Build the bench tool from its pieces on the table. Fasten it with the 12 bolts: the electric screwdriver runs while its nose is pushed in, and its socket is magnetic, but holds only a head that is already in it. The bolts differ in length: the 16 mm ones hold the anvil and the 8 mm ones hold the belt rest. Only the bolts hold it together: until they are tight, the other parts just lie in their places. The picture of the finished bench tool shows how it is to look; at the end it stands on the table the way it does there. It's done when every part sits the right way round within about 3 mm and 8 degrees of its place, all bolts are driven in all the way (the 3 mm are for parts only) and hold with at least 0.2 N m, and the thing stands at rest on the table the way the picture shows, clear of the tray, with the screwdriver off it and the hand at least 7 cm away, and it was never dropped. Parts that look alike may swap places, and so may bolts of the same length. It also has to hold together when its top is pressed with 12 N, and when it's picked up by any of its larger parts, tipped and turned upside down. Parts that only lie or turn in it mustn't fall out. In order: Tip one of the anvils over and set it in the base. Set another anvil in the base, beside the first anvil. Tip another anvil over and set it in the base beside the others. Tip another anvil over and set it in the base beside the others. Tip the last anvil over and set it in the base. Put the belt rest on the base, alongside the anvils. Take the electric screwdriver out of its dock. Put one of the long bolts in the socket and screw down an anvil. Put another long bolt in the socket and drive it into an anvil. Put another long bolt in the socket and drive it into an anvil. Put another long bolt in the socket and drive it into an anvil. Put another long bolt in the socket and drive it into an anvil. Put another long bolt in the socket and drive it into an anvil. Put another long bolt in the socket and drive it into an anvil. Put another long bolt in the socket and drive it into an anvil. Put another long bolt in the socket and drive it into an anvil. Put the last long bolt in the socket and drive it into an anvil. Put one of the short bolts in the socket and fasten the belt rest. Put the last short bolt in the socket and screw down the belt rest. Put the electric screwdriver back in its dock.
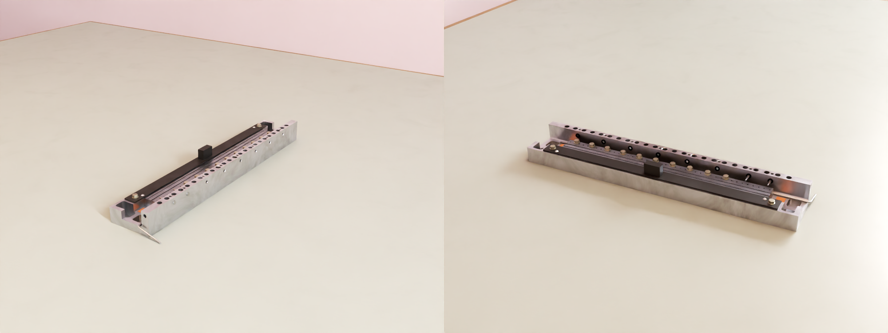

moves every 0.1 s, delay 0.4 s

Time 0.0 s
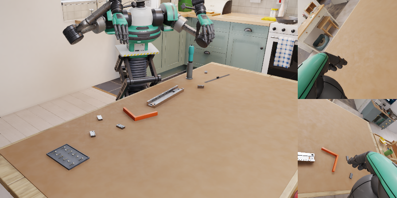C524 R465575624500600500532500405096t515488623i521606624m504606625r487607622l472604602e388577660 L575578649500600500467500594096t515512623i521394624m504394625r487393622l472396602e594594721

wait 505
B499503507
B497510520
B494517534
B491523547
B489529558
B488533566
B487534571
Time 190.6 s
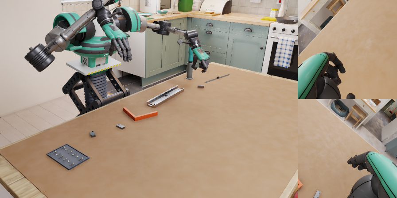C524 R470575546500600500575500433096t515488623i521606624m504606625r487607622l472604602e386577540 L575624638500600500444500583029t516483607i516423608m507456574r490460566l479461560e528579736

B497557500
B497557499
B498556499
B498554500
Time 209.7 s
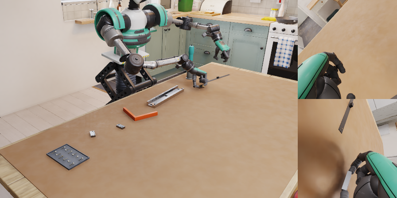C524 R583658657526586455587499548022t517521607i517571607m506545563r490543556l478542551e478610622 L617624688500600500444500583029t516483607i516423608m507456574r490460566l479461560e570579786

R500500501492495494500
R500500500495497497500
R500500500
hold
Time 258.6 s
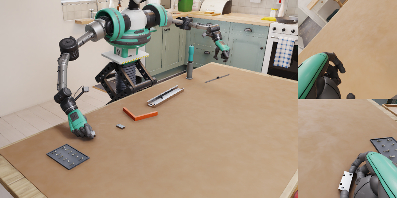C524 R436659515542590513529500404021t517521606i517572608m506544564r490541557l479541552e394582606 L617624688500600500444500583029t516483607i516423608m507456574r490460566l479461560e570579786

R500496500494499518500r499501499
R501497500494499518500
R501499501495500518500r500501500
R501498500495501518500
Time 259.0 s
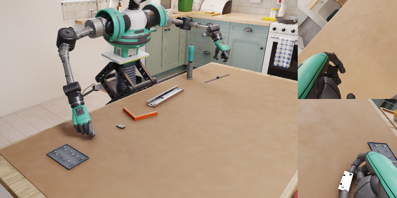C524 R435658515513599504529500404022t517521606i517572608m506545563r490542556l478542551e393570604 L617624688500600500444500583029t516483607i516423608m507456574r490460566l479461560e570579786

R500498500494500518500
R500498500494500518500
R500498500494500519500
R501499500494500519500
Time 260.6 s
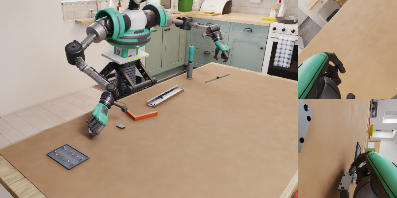C524 R433656514430568478529499404022t517521606i517571608m506545563r490543556l478542551e403591604 L617624688500600500444500583029t516483607i516423608m507456574r490460566l479461560e570579786

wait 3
R500500500
R500501500
R500502500
R500502500
R500503500
R500503500
R500502500
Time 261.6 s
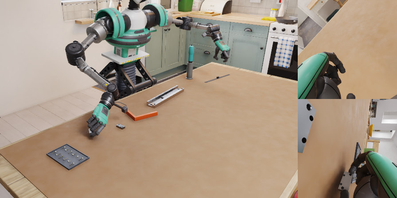C524 R433657514430568478529499404022t517521606i517571608m506545563r490543556l478542551e404591604 L617624688500600500444500583029t516483607i516423608m507456574r490460566l479461560e570579786

R500499500
hold
hold
hold
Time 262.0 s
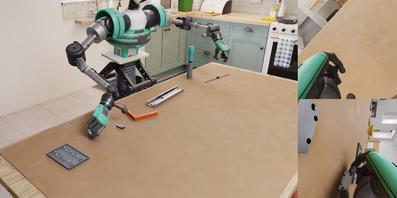C524 R433657514430568478529499404022t517522606i517571608m506545563r490543556l478542551e404592604 L617624688500600500444500583029t516483607i516423608m507456574r490460566l479461560e570579786

hold
hold
hold
Rt500509498
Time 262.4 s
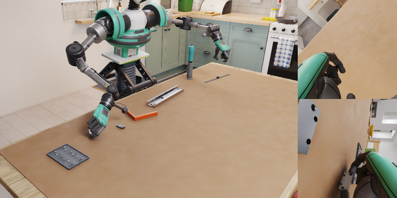C524 R433657514430568478529499404022t517522606i517571608m506545563r490543556l478542551e404592604 L617624688500600500444500583029t516483607i516423608m507456574r490460566l479461560e570579786

hold
Rt500507498i501492497
Rt500503499i500497499
R500500500t500499500i500501500
Ri500501500
Rt500498500i500502500
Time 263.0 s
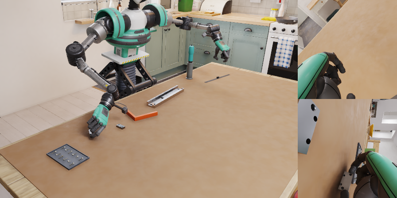C524 R433657514430568478529499404022t516521607i517571608m506545563r490543556l478542551e404592604 L617624688500600500444500583029t516483607i516423608m507456574r490460566l479461560e570579786

Rt499497500i500502500
Rt499496500i500504500
Rm500500501r500499501l500500501
Rt500499500m500499505r500498503l500498503
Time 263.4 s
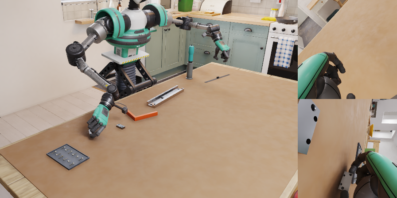C524 R433657514430568478529499404024t516520607i517573608m506545563r490543556l478542551e404592604 L617624688500600500444500583029t516483607i516423608m507456574r490460566l479461560e570579786

Rm500498507r500497504l500499502
Rm500499507r500499506l501498505
Ri499500500m500500506r500500504l500499503
Rr500500502l500500503
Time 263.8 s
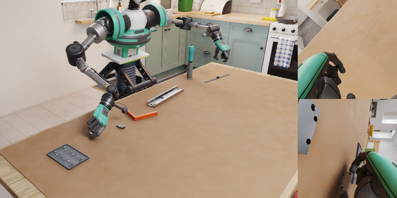C524 R433657514430568478529499404029t516516607i517577608m506545563r490542557l478542552e404592604 L617624688500600500444500583029t516483607i516423608m507456574r490460566l479461560e570579786

Rm500501503r500500502l500500502
Rr500500502
Rr500500502l500500502
Rr500500502
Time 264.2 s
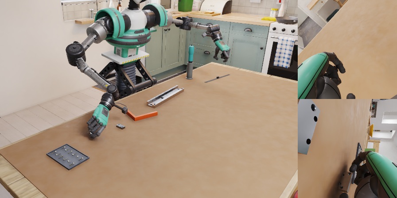C524 R433657514430568478529499404029t516516607i516577608m506543572r490541563l478539556e404592604 L617624688500600500444500583029t516483607i516423608m507456574r490460566l479461560e570579786

Rl501500501
hold
hold
hold
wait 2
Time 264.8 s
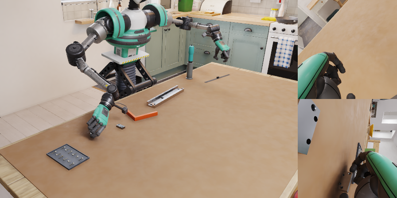C524 R433657514430568478529499404029t516516607i516577608m506544574r490540566l479540560e404592604 L617624688500600500444500583029t516483607i516423608m507456574r490460566l479461560e570579786

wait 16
R500499500
R500491500
R500481499
R500476498503501496500
R499476498507503491500
R500483499510503488500
R500493500511503487500
R500499499511503487500
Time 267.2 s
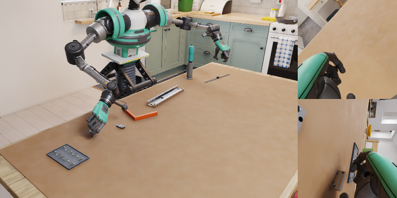C524 R433651513431570480529500404029t516516607i516577608m506544574r490540566l479540560e402588603 L617624688500600500444500583029t516483607i516423608m507456574r490460566l479461560e570579786

R499500499511503487500
R499500499510504486500
R499500499510504486500
R500501500509503485500
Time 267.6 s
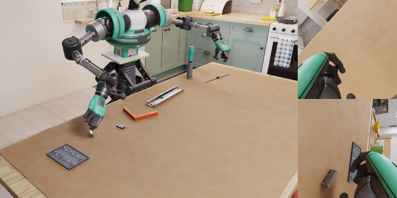C524 R434647514446584497525512404029t516516607i516577608m506544574r490540566l479540560e400583602 L617624688500600500444500583029t516483607i516423608m507456574r490460566l479461560e570579786

R500502500508503484500
R498502500507502484500
R498502500506502484500
R498501500505502483500
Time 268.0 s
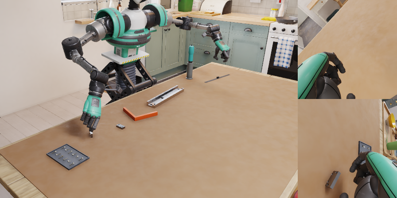C524 R434648514463592510523520405029t516516607i516577608m506544574r490540566l479540560e401583602 L617624688500600500444500583029t516483607i516423608m507456574r490460566l479461560e570579786

R498502500504502483500
R498502500502502483500
R498502500500501482500
R497502500499501482500
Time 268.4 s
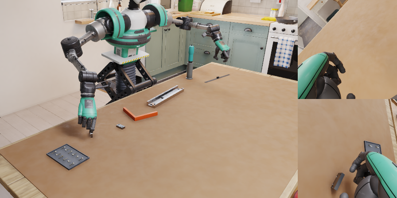C524 R435649515487597520526523406029t516516607i516577608m506544574r490540566l479540560e399583603 L617624688500600500444500583029t516483607i516423608m507456574r490460566l479461560e570579786

R498503501498502482500e492504508
R499503501498502483500
R499502501498502483500
R499504502498502483500
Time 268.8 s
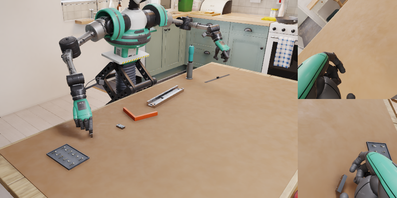C524 R435650515513597522530517406029t516516607i516577608m506544574r490540566l479540560e396583605 L617624688500600500444500583029t516483607i516423608m507456574r490460566l479461560e570579786

R499503501498502484500
R498503501498501487500
R499502500499501490500
hold
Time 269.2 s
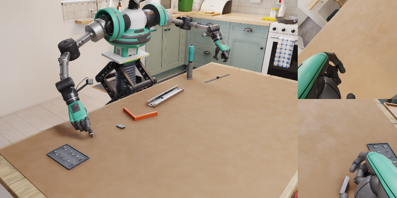C524 R435651515538591518530506405029t516516607i516577608m506544574r490540566l479540560e394589609 L617624688500600500444500583029t516483607i516423608m507456574r490460566l479461560e570579786

R501500501500500498500
hold
R500500500
hold
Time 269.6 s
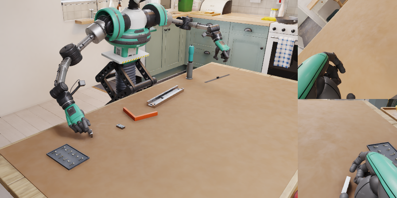C524 R435652515551584516529500404029t516516607i516577608m506544574r490540566l479540560e396594611 L617624688500600500444500583029t516483607i516423608m507456574r490460566l479461560e570579786

hold
hold
hold
hold
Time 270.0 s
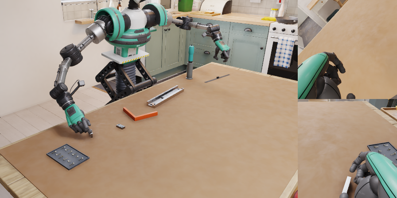C524 R436652515552584516529500404029t516516607i516577608m506544574r490540566l479540560e396595611 L617624688500600500444500583029t516483607i516423608m507456574r490460566l479461560e570579786

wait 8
R500504501
R501509501500501501500
R501512501500502501500
R501510500
R500508500
R500506501
R500505501
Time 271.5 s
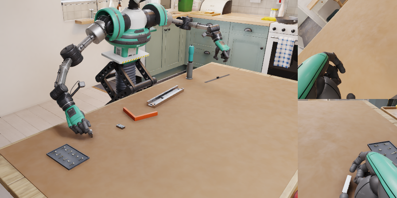C524 R436655515551584515528500404029t516516607i516577608m506544574r490540566l479540560e397596611 L617624688500600500444500583029t516483607i516423608m507456574r490460566l479461560e570579786

hold
hold
hold
hold
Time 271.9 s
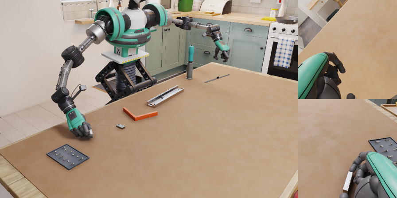C524 R436658515551584515528500404029t516516607i516577608m506544574r490540566l479540560e398597611 L617624688500600500444500583029t516483607i516423608m507456574r490460566l479461560e570579786

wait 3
Rt500502500i500497500
Rt501505500i501495500
Rt501506500i501495500
Ri500501500
Rt500498499i500499499
Rt500501499i501495498m500500499r500500499l500500499
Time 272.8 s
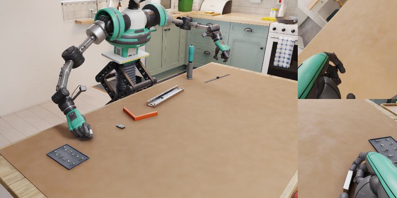C524 R436659515551585515528500404026t516519607i516575608m506544574r490540566l479540560e398597611 L617624688500600500444500583029t516483607i516423608m507456574r490460566l479461560e570579786

Rt500505498i501491497m500500497r500500497l500500497
Rt500509498i501491497
Rt501508498m500500497r500500497l500500497
Rt501510498i501491498m500500497r500500497
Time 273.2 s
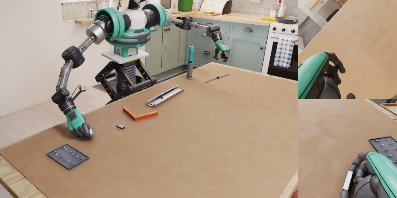C524 R436659515551585515528500404023t516520606i517572607m506544574r490540565l479540559e398597611 L617624688500600500444500583029t516483607i516423608m507456574r490460566l479461560e570579786

Rm500500497l501501498
Rm500500497r500500497l501501498
Rm500500497l500501498
Rm500500497r500501497l500500498
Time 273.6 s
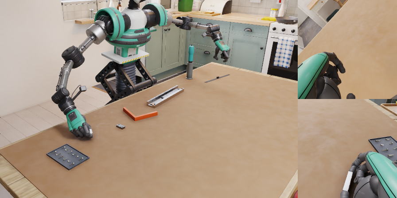C524 R436659515551585515528500404022t517521607i517571607m506544570r490540561l479540555e398597611 L617624688500600500444500583029t516483607i516423608m507456574r490460566l479461560e570579786

Rm500500497l500500498
Rm500500497r500501498l500501498
Rm500501498r500501498
R500499500499500502500
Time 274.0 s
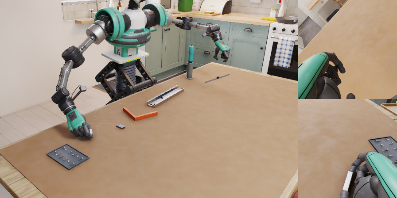C524 R436659515551585515528500404022t516521607i517571608m506544566r490541558l479541553e398597611 L617624688500600500444500583029t516483607i516423608m507456574r490460566l479461560e570579786

R500498500498500506500m500501499r500501499
R499497501497501511500r499501499
R499496501496501515500
R501496500495500517500e485473496
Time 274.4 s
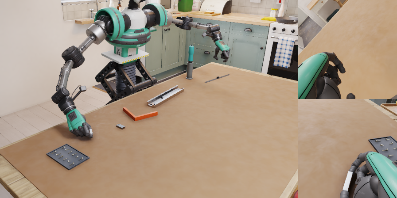C524 R436659515549586514528500404022t517521607i517571608m506545563r490542556l478542551e397597612 L617624688500600500444500583029t516483607i516423608m507456574r490460566l479461560e570579786

R501496500495499518500
R501498500495499518500
R501498500495500517500
R501499501495500518500
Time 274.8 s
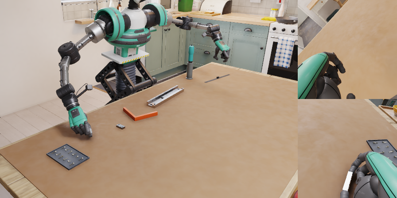C524 R435658515528596508527500404022t517521607i517571608m506545563r489543556l478542551e391589612 L617624688500600500444500583029t516483607i516423608m507456574r490460566l479461560e570579786

R502499501495500518500
R501500501495500518500e506495495
R500500500495500518500
R501499500495500518500
